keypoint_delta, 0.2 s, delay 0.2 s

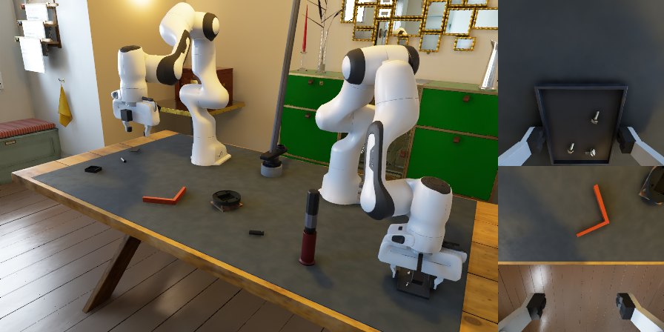R -391 342 1243, 0 100 0, 84 0 -55, 80. L 467 619 805, 0 100 0, -90 0 44, 80. Camera 633, 1 35 94, 100 -3 0

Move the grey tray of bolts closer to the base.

R500500500 L500500500511500494489500505
